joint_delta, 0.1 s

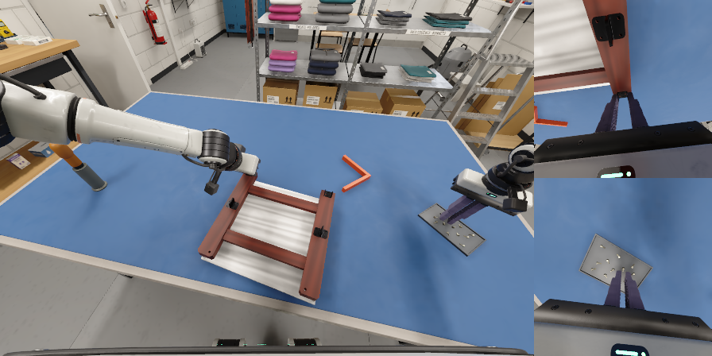R joints 87 75 -109 76 -87 67 -138, 441 -557 25, 4 -3 -100, 64 77 1, 9. L joints 100 22 -125 95 -122 42 75, 592 58 76, 53 -19 -83, 33 94 0, 23. Torso joints 338. Base. Camera 148 0 544, 66 0 -75, -1 -100 0

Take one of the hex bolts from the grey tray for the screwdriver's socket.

R492498499495502491497501 L500500500500501499499477 B500500500
